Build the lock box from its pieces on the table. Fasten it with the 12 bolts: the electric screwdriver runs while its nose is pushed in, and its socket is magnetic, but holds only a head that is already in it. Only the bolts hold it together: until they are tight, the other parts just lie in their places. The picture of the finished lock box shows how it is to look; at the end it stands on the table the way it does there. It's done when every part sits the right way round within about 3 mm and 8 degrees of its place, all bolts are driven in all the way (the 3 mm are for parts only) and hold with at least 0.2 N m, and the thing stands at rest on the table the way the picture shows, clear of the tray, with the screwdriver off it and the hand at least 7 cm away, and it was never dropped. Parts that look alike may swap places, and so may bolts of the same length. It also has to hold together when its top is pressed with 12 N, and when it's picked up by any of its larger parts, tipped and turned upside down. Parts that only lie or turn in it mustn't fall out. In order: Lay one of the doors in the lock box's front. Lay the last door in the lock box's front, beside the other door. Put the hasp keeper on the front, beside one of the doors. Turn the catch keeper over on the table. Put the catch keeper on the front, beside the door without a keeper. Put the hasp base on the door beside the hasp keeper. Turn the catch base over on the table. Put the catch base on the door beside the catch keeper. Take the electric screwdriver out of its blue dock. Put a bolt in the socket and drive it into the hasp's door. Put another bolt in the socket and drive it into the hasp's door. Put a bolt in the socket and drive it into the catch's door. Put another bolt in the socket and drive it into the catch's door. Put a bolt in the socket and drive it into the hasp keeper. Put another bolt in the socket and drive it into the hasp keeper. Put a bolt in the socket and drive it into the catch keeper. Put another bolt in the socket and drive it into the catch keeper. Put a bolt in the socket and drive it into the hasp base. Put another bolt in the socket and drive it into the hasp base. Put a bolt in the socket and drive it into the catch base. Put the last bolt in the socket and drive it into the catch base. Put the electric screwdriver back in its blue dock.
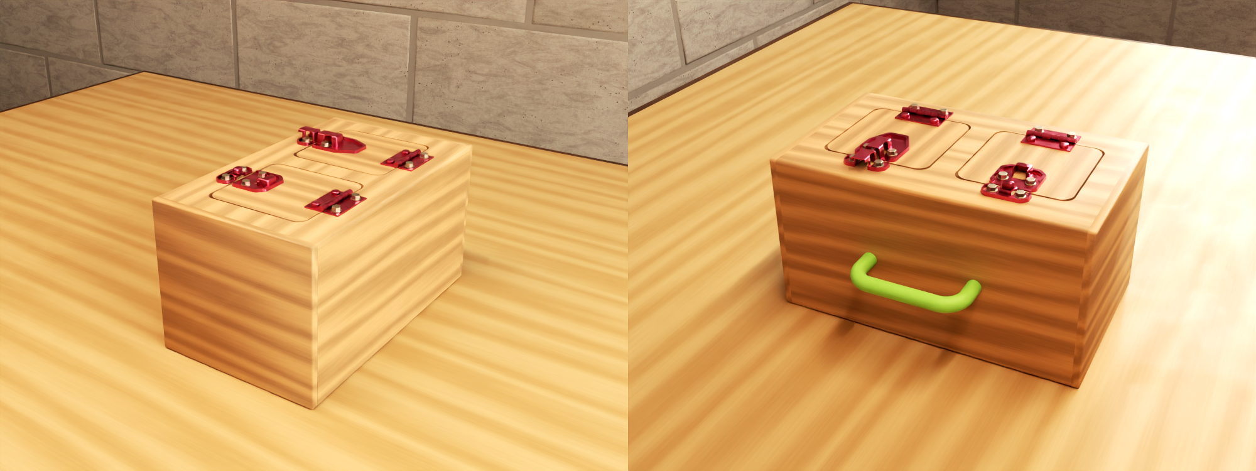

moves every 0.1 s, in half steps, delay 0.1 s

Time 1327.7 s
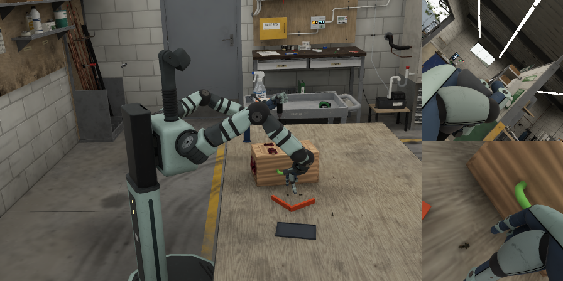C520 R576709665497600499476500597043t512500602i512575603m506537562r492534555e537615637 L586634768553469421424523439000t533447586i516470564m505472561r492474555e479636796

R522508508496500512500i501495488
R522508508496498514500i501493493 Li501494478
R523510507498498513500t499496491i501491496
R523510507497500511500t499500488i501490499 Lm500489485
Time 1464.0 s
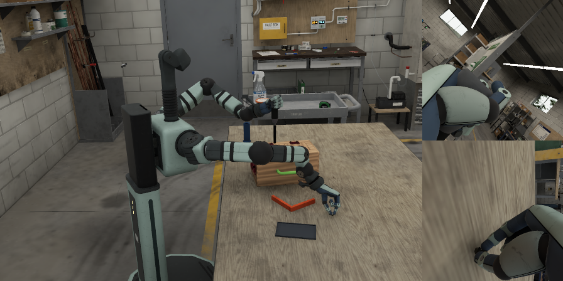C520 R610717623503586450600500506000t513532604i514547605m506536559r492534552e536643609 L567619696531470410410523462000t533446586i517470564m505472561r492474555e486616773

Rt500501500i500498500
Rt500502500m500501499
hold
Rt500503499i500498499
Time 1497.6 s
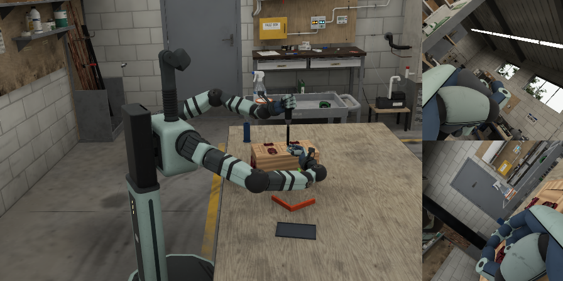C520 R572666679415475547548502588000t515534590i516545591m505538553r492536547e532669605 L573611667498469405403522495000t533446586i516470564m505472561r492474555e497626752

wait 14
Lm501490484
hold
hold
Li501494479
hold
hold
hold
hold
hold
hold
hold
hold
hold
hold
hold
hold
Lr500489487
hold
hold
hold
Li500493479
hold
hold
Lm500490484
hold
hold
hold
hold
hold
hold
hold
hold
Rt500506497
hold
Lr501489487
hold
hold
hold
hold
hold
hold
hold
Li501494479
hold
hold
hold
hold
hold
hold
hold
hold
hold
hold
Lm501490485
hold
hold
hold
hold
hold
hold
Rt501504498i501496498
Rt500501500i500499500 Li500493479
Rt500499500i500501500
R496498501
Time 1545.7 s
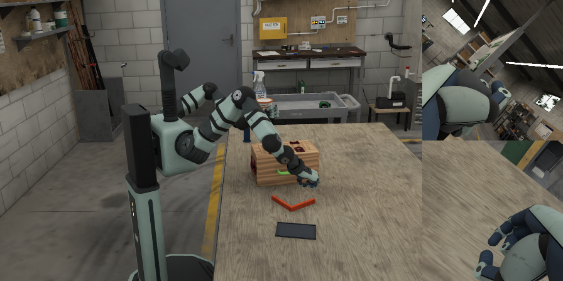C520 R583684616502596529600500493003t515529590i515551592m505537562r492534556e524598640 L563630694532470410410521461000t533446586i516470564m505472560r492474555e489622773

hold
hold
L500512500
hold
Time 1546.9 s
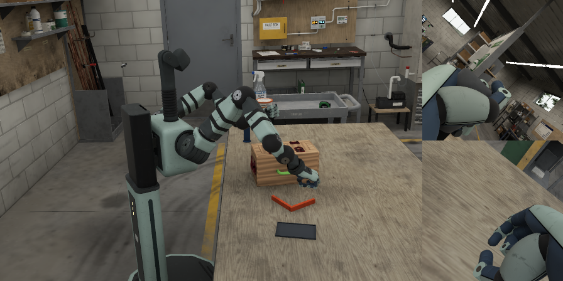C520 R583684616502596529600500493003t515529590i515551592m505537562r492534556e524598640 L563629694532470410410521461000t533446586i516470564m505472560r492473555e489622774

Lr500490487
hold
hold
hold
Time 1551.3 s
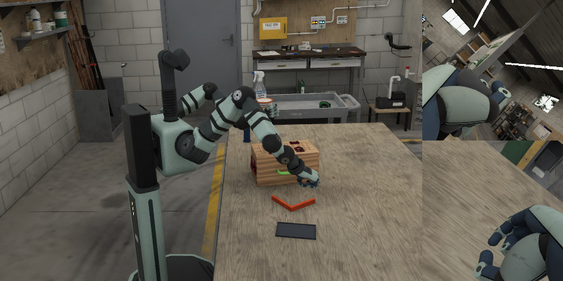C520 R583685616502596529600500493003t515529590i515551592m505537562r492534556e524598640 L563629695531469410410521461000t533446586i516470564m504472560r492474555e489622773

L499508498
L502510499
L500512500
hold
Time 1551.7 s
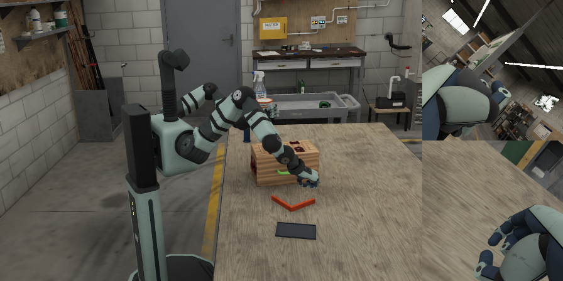C520 R583684616502596529600500493003t515529590i515551592m505537562r492534556e524598640 L563630695531469410410521461000t533446586i516470564m504472560r492474554e490623773

L500512500
hold
L502514499i501494479
hold
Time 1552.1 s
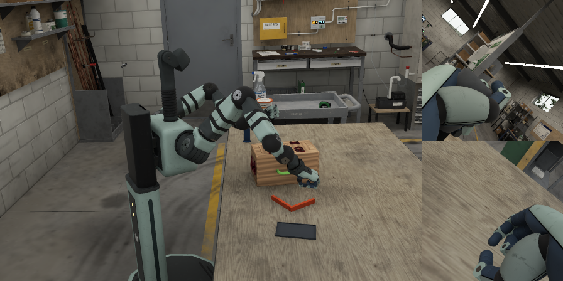C520 R583684616502596529600500493003t515529590i515551592m505537562r492534556e524598640 L562630694531470410410522462000t533446586i516470564m504472560r492474554e490623773

hold
hold
hold
Lm501490485
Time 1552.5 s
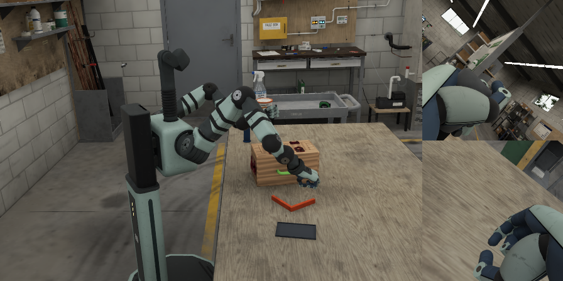C520 R583684616502596529600500493003t515529590i515551592m505537562r492534556e524599640 L563630694531470410410522462000t533446586i517470564m505472560r492474554e490623773

hold
Lt495490494
hold
hold
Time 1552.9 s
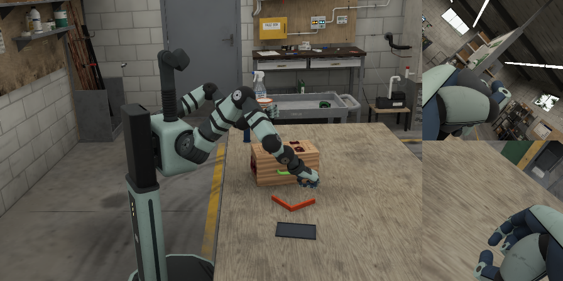C520 R583684616502596529600500493003t515529590i515551592m505537562r492534556e524599640 L563630694531470410410522462000t533446586i517470564m505472560r493474554e490623773

hold
hold
hold
hold
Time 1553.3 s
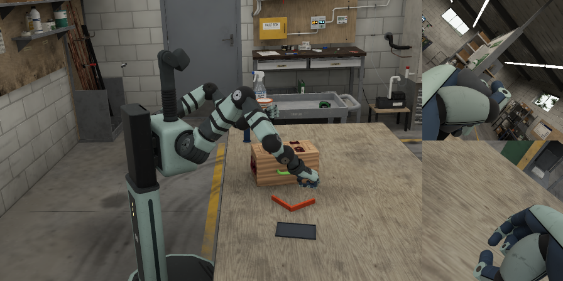C520 R583684616502596529600500493003t515529590i515551592m505537562r492534556e524599640 L563630694531470410410522462000t533446586i517470564m505472560r493474554e490623773

Lm500490485
Li500493479
hold
hold
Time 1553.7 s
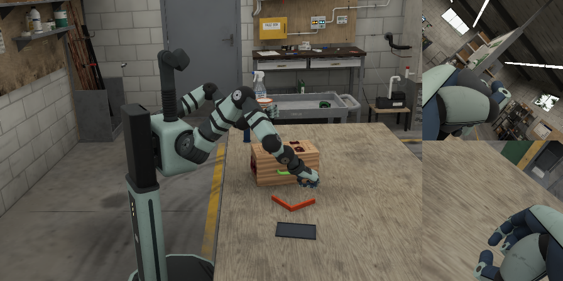C520 R583684616502596529600500493003t515529590i515551592m505537562r492534556e524599640 L563630694531470410410522462000t533446586i517470564m505472560r493474554e490623773

hold
hold
hold
hold
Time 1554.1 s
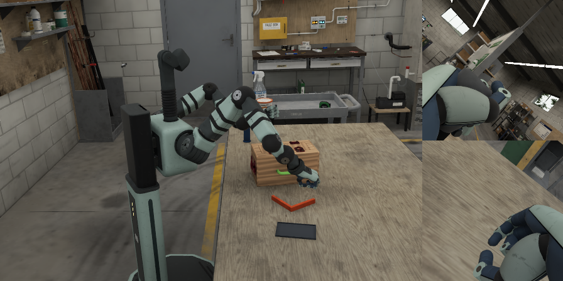C520 R583684616502596529600500493003t515529590i515551592m505537562r492534556e524599640 L563630694531470410410522462000t533446586i516470564m505472560r492474554e490623773

Lt496490494r500490487
hold
hold
hold
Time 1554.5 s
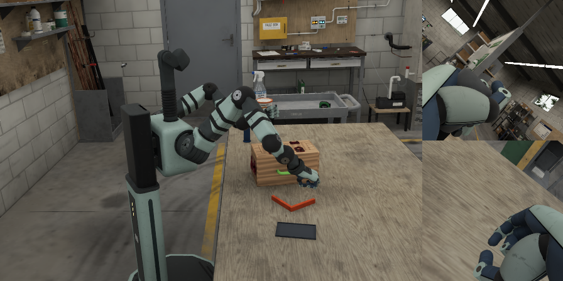C520 R583684616502596529600500493003t515529590i515551592m505537562r492534556e524599640 L563630694531470410410522462000t533446586i516470564m505472560r492474554e490623773

hold
hold
hold
hold
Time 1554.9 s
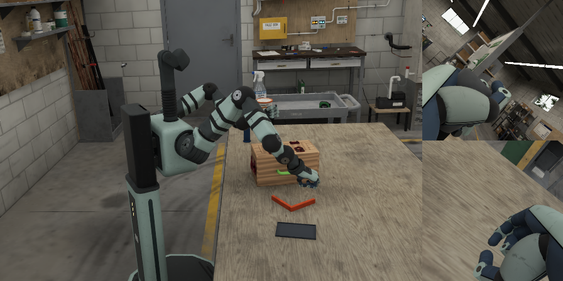C520 R583684616502596529600500493003t515529590i515551592m505537562r492534556e524599640 L563630694531470410410522462000t533446586i516470564m505472560r492474554e490623773

hold
hold
hold
hold
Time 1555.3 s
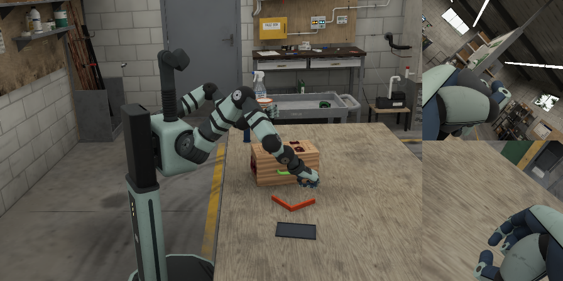C520 R583684616502596529600500493003t515529590i515551592m505537562r492534556e524599640 L563630694531470410410522462000t533446586i516470564m505472560r492474554e490623773

hold
hold
hold
hold
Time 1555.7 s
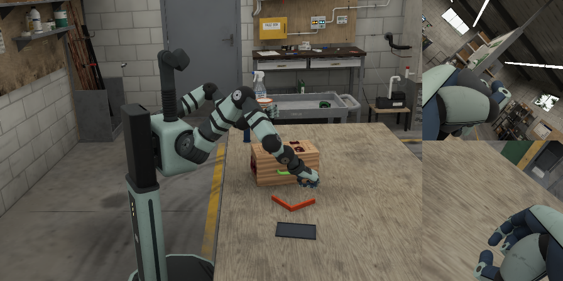C520 R583684616502596529600500493003t515529590i515551592m505537562r492534556e524599640 L563630694531470410410522462000t533446586i516470564m505472560r492474554e490623773

hold
hold
hold
hold
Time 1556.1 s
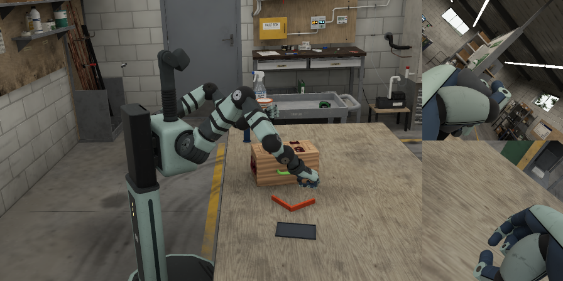C520 R583684616502596529600500493003t515529590i515551592m505537562r492534556e524599640 L563630694531470410410522462000t533446586i516470564m505472560r492474554e490623773

hold
hold
hold
hold
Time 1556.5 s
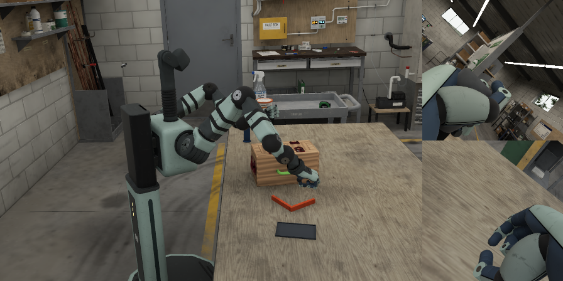C520 R583684616502596529600500493003t515529590i515551592m505537562r492534556e524599640 L563630694531470410410522462000t533446586i516470564m505472560r492474554e490623773

hold
hold
hold
hold
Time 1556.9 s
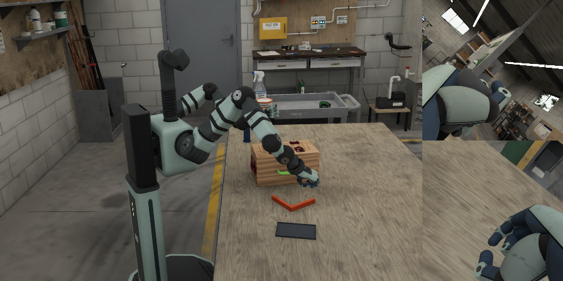C520 R583684616502596529600500493003t515529590i515551592m505537562r492534556e524599640 L563630694531470410410522462000t533446586i516470564m505472560r492474554e490623773

hold
hold
hold
hold
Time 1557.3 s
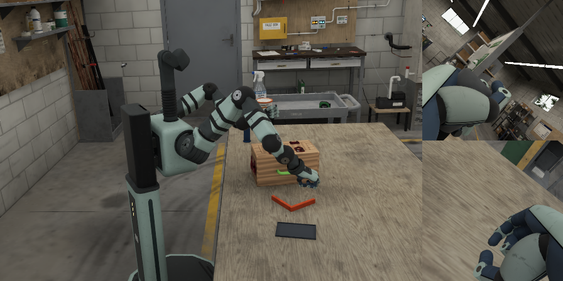C520 R583684616502596529600500493003t515529590i515551592m505537562r492534556e524599640 L563630694531470410410522462000t533446586i516470564m505472560r492474554e490623773

hold
hold
hold
L501512502
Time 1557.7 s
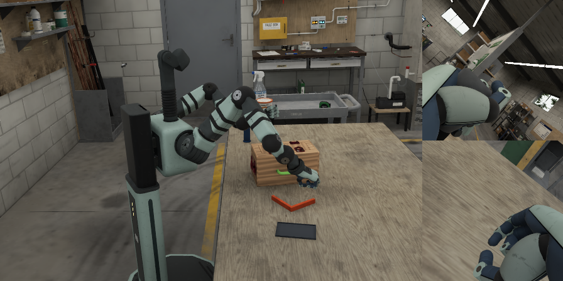C520 R583684616502596529600500493003t515529590i515551592m505537562r492534556e524599640 L563630694531470410410522462000t533446586i516470564m505472560r492474554e490623773

L501508502
L501504502i501494479
L501498502
L499492503
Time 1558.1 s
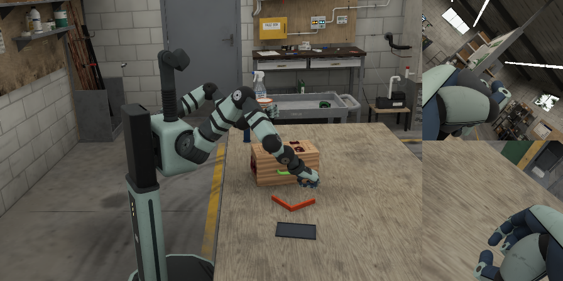C520 R583685616502596529600500493003t515529590i515551592m505537562r492534556e524599640 L563630695531470410410521462000t533446586i516470564m505472560r492474554e489622773

L497484503
L497474503
L496456501
L496448499
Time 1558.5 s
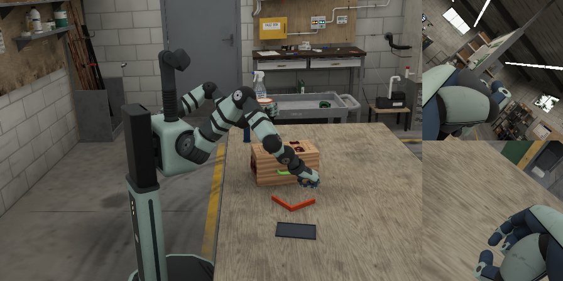C520 R583685616502596529600500493003t515529590i515551592m505537562r492534556e524598640 L563627695531469410410521461000t533446586i517470564m505472560r492474554e488621774

L496444499
L496446501
L496454501
L496468501
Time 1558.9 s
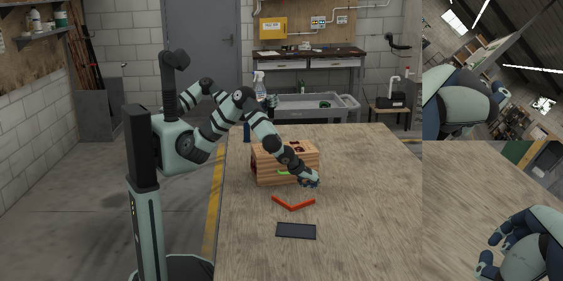C520 R583684616502596529600500493003t515529590i515551592m505537562r492534556e524598640 L563616695531467411410521461000t533446586i517470563m505472560r492473555e485615775

L496482501
L496492501i500493479
hold
hold
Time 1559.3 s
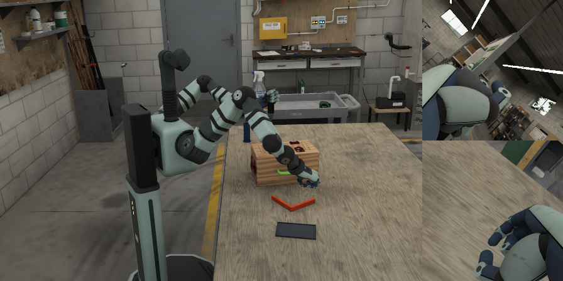C520 R583685616502596529600500493003t515529590i515551592m505537562r492534556e524598640 L563612695531467411410521461000t533446586i516470563m505472560r492473555e483613775

hold
hold
hold
hold
hold
hold
hold
hold
hold
hold
Lr501489488
hold
hold
hold
hold
Lm501490485
Lr501490487
hold
hold
Li501494479
hold
hold
hold
hold
Lm500490485
hold
hold
hold
hold
hold
hold
hold
hold
hold
hold
Li500493479
hold
hold
hold
hold
Lr501490486
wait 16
Li501494479
Lt495490494
hold
hold
hold
hold
hold
hold
hold
hold
hold
hold
hold
hold
hold
Lt496490494
Li500493479
hold
hold
hold
hold
hold
hold
Lm501490485
hold
hold
hold
hold
hold
hold
hold
hold
hold
hold
hold
hold
hold
Li501494479
hold
hold
hold
Lm500490484
hold
hold
hold
hold
hold
hold
L496496501
L496494501
L497490505
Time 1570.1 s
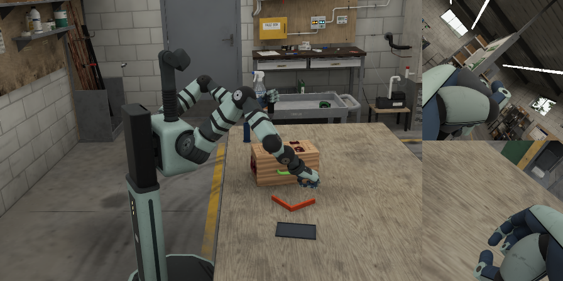C520 R583685616502596529600500493003t515529590i515551592m505537562r492534556e524598640 L563612695531467411410521461000t533446586i517470563m505472560r492473555e483613775

L496488512
L494488525502496499500
L491488543503492501500
L491490562501490502500i500493479
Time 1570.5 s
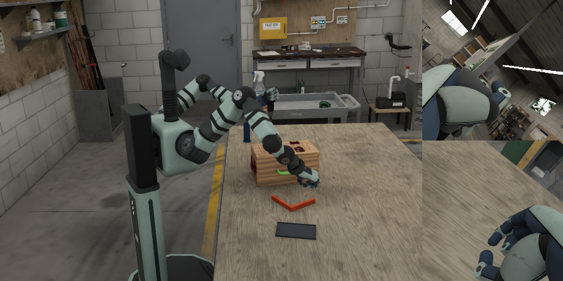C520 R583685616502596529600500493003t515529590i515551592m505537562r492534556e524598640 L563610698532468411411522460000t533446586i517470563m505472560r492473555e480611778

L490494577500490500500
L489498586502488499500
L488500590502486499500
L487500587500488500500
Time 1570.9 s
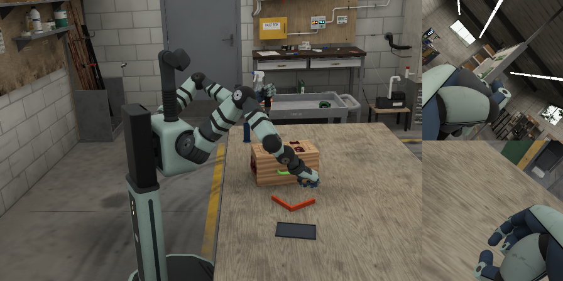C520 R583685616502596529600500493003t515529590i515551592m505537562r492534556e524598640 L562609713539468414414521453000t533446586i516470563m504472560r492473555e474611785

L487500587500488500500
L487498587502486499500
L488498589503486501500t496490494
L489496586503488501500
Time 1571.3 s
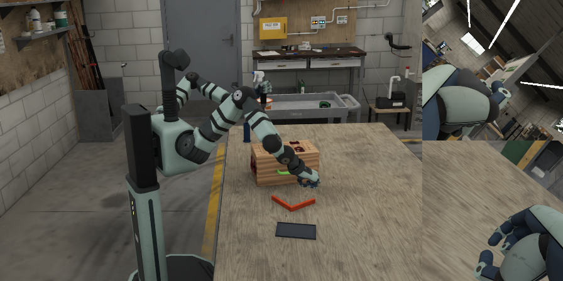C520 R583685616502596529600500493003t515529590i515551592m505537562r492534556e524598640 L560610734548468418420522444000t533446586i516470563m504472560r492473555e463612797

L486494585500488500500
L486494585500486500500
L488496584500486500500m501490485
L490496584502488499500
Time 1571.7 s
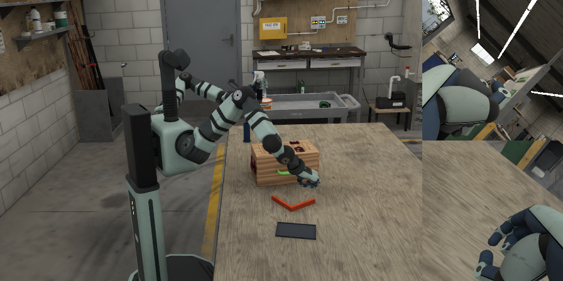C520 R583685616502596529600500493003t515529590i515551592m505537562r492534556e524598640 L558609751555468423425521438000t533446586i516470563m504472560r492473555e456614802

L491498585503488501500
L489502586501486502500
L489504586500486500500
L489508582500486500500
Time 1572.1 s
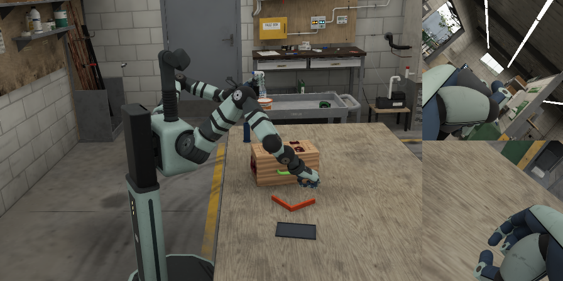C520 R583685616502596529600500493003t515529590i515551592m505537562r492534556e524598640 L557609769562469428431521431000t533446586i516470563m505472560r492473555e448616807

L489512582500486500500
L489518582503488501500m500490485
L489520582503488501500
L489524582500486500500
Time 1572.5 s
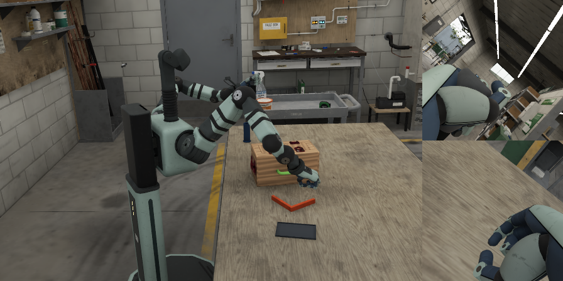C520 R583685616502596529600500493003t515529590i515551592m505537562r492534556e524598640 L556613787569469435438521424000t533446586i516470563m505472560r492473555e443620810

L487526580500486500500
L487528580501486502500i501494479
L489524580501488502500
L491522579501488502500
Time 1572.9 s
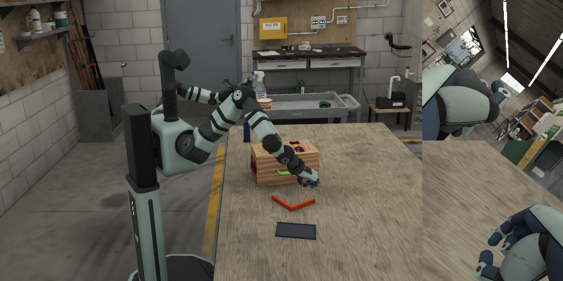C520 R583685617502596529600500493003t515529590i515551592m505537562r492534556e524598640 L554618805575469442446521419000t533446586i516470563m504472560r492473555e439625813

L491520581500486500500
L491522579500486500500
L491524579502486499500
L491526579503486501500
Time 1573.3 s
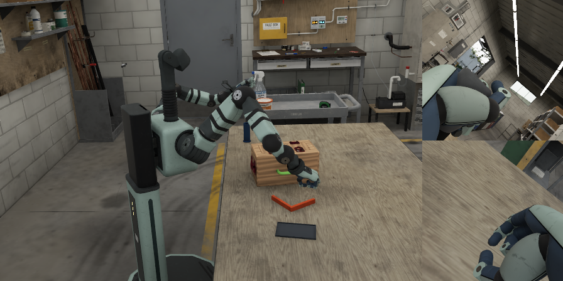C520 R583684617502596529600500493003t515529590i515551592m505537562r492534556e524598640 L553624823581469449454521414000t533446586i517470563m504472560r492473555e439630815

L491526573501488502500
L491526560501490502500
L492522545500492500500
L494516527500494500500
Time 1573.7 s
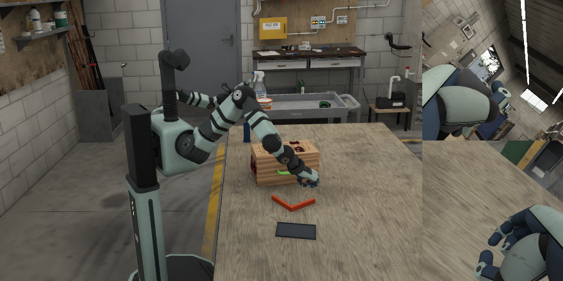C520 R583684617502596529600500493003t515529590i515551592m505537562r492534556e524598640 L551631840585470457462522410000t533446586i517470563m504472560r492474555e441635816

L497510511
L498504501
L499500498
hold
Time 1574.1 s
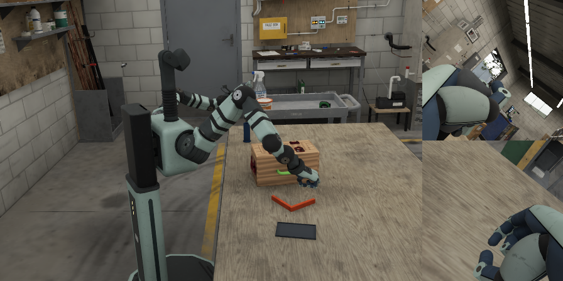C520 R583684617502596529600500493003t515529590i515551592m505537562r492534556e524598640 L551633843586470458464522409000t533446586i517470563m504472560r492474555e442637816

hold
hold
Lr501489487
hold
hold
hold
Lm501490485
hold
hold
Li500493479
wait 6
L499498496
L502500493
L503504491
